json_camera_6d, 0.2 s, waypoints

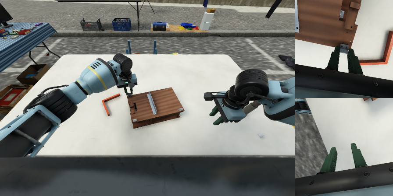R 300 91 469, 0 62 78, 0 -78 62, 34. L -113 -33 655, 1 64 77, -97 20 -15, 19. Base. Camera 605, 0 -62 -78
{"right": {"position": [0.300, 0.091, 0.469], "rotation": [-1.000, 0.005, 0.002, -0.003, -0.785, 0.620], "gripper": 0.034}, "left": {"position": [-0.113, -0.033, 0.655], "rotation": [0.251, 0.744, -0.620, -0.968, 0.202, -0.150], "gripper": 0.019}, "base": [0.000, 0.000, 0.000]}

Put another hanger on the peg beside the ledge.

{"right": {"position": [0.300, 0.091, 0.469], "rotation": [-1.000, 0.005, 0.002, -0.003, -0.785, 0.620], "gripper": 0.034}, "left": {"position": [-0.113, -0.031, 0.658], "rotation": [0.251, 0.732, -0.633, -0.968, 0.202, -0.150], "gripper": 0.009}, "base": [0.000, 0.000, 0.000]}
